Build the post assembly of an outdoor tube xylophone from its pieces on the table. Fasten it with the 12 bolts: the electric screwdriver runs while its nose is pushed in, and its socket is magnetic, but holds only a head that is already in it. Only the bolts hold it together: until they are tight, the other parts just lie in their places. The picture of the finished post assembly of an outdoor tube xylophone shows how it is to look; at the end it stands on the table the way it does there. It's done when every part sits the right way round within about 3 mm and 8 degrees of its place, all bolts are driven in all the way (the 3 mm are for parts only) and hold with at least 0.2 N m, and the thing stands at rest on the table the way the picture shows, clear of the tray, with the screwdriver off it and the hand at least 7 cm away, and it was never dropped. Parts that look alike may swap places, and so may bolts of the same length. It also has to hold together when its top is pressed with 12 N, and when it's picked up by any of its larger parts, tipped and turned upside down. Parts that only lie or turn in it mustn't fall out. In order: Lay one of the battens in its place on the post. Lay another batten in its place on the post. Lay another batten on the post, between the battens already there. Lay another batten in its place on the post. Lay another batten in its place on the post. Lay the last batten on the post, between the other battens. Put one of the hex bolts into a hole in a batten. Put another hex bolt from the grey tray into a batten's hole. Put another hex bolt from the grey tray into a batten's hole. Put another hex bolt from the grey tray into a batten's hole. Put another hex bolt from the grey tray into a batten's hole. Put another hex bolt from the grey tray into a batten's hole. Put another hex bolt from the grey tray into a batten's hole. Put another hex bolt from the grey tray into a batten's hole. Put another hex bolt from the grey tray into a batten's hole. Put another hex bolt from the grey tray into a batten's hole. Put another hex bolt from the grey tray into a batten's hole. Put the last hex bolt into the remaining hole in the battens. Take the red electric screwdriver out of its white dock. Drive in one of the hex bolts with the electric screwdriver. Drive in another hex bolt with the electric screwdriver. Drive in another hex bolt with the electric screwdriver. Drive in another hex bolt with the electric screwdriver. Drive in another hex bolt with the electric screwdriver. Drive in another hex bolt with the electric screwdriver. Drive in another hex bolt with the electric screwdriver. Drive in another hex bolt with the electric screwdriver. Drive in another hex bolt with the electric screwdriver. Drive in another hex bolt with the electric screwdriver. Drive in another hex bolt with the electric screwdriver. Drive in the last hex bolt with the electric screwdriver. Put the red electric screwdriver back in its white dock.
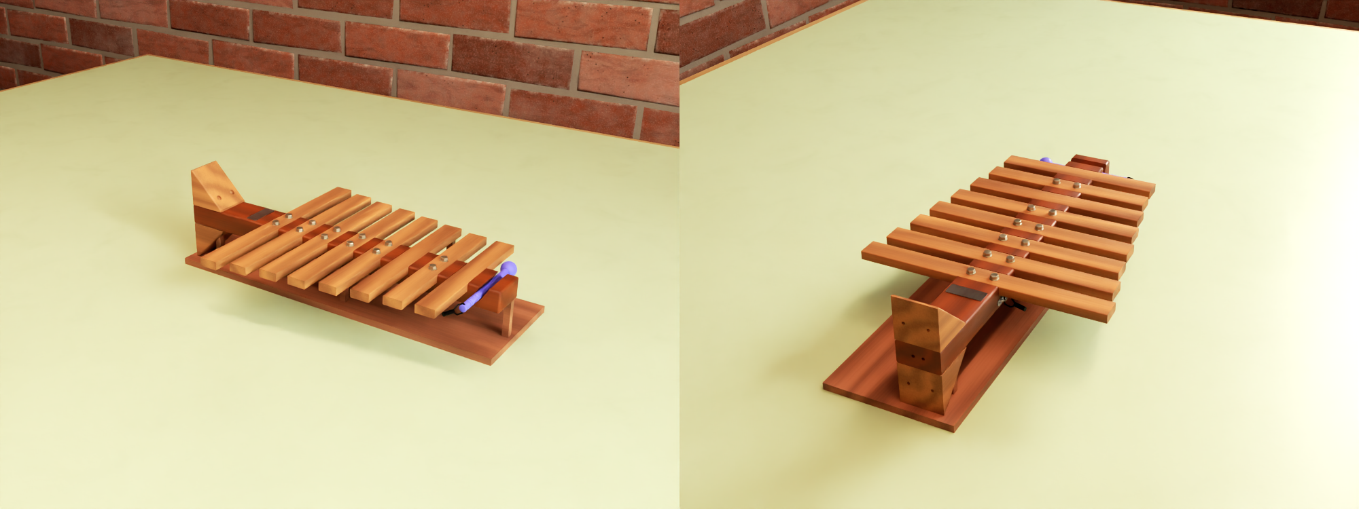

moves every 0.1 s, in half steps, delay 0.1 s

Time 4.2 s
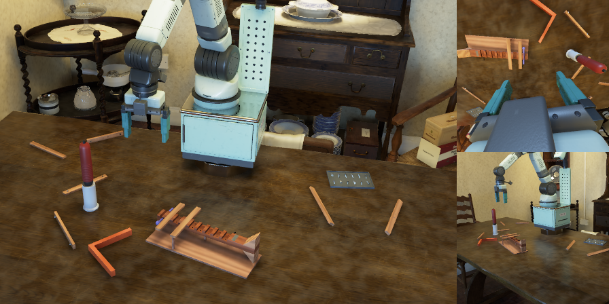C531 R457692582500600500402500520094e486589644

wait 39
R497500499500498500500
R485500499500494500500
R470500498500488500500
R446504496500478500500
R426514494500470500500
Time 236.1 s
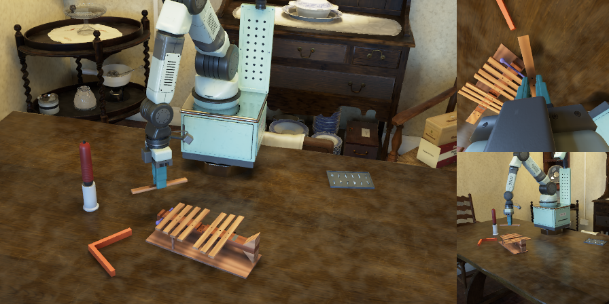C531 R466738592502600494452506588016e481604621

R580508432499446498500
R578510437497446499500
R578516437498448501500
R576522438500452500500
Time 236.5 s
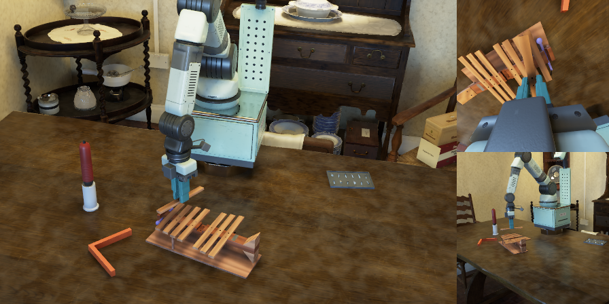C531 R483741578505600495423507563016e490607615

R566526445500464500500
R549528460499478498500
R534526476499490498500
R515520488
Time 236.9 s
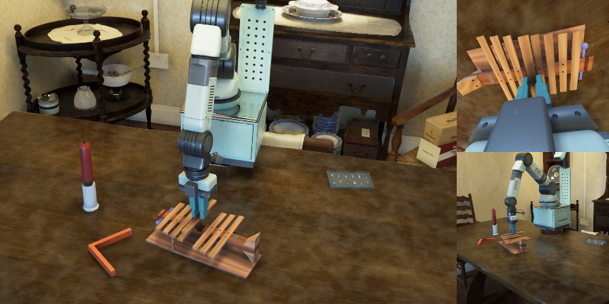C531 R495746568507600497411507544016e498614607

R505512496498500501500
R500506500
hold
hold
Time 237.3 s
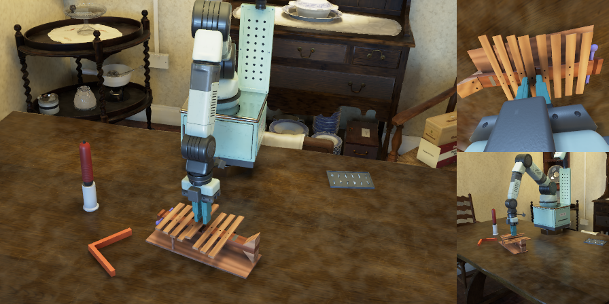C531 R497749567506600496410507544016e499617605

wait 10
R499502498
R501508497
R501514497
R501516497
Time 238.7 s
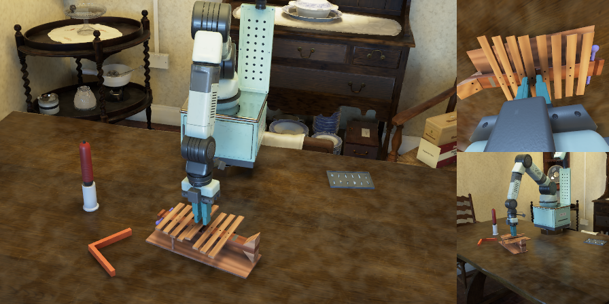C531 R497750567506600496410507544016e499617605

R501514497
hold
hold
hold
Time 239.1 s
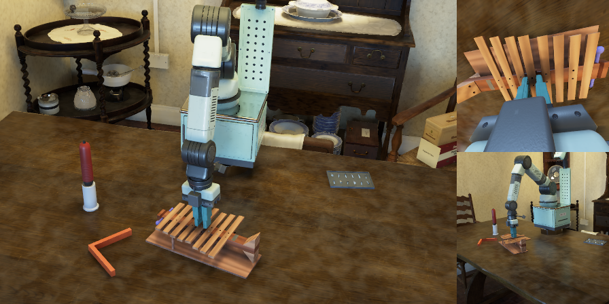C531 R497752567506600496410507544016e498619603

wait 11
R500502500
R498504501
R498506501
R498506501
R500504500
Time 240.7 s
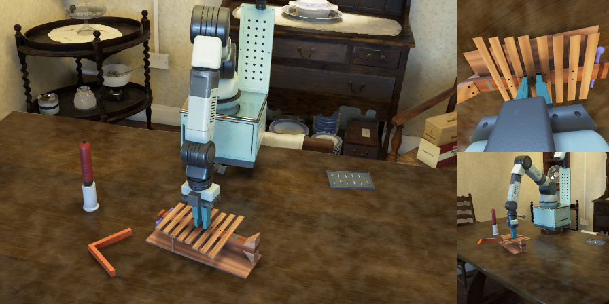C531 R496752567506600496410507544016e498620603

hold
hold
R498502501
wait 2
R499502503
R497502503501498502500
R499504503503498503500
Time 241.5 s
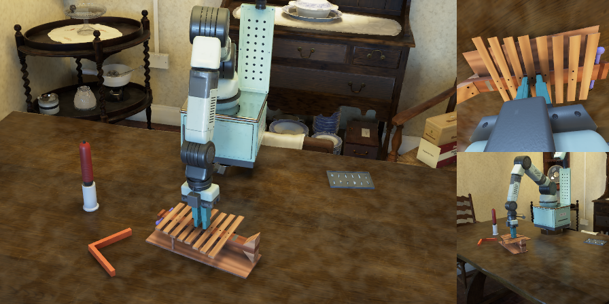C531 R496753567506600496410508544016e498620603

R500504500504500505500
R500502500503500508500
R500502500503500508500
hold
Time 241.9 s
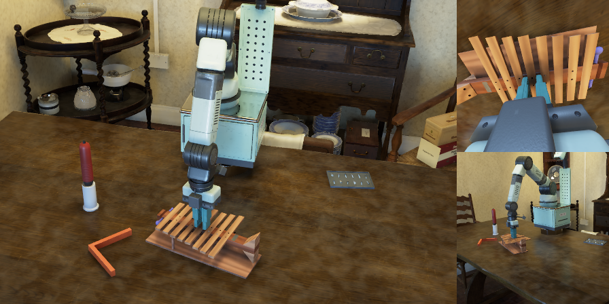C531 R496753567502600498410503543016e502621602

hold
hold
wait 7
R499498498500500500515
R499498498500500500505
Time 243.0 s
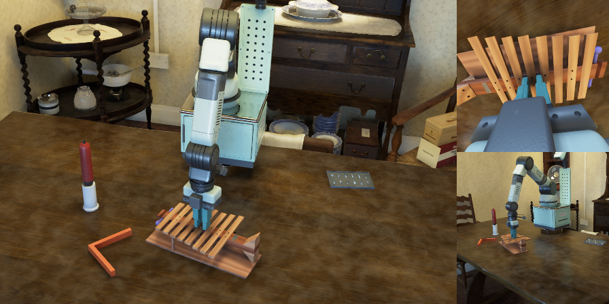C531 R496753567501600499410502543016e503621602

hold
R500498500
R500494500500500500523
R501488504
